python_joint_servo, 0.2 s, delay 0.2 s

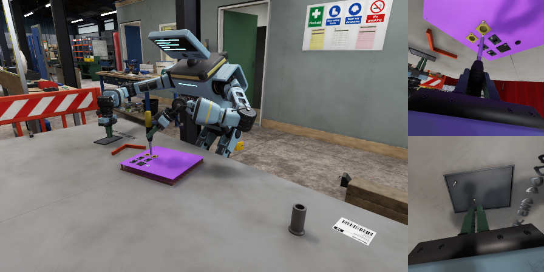R joints 104 37 -81 79 -102 87 107, 595 -244 41, 0 0 -100, -91 -42 0, 7. L joints 83 53 -51 112 68 -59 7, 585 192 151, 52 -50 -69, 68 73 -1, 30. Torso joints 370. Base. Camera 1184 1174 523, -66 -68 -32, -71 70 0
right.servo_j([1.821, 0.639, -1.416, 1.378, -1.777, 1.521, 1.862])
right.gripper.move(0.007)
left.servo_j([1.448, 0.925, -0.893, 1.952, 1.182, -1.025, 0.124])
left.gripper.move(0.030)
torso.move(0.370)
base.move(0.000, 0.000, 0.000)

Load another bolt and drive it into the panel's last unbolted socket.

right.servo_j([1.821, 0.640, -1.416, 1.379, -1.777, 1.521, 1.862])
right.gripper.move(0.008)
left.servo_j([1.432, 0.927, -0.896, 1.951, 1.172, -1.010, 0.119])
left.gripper.move(0.000)
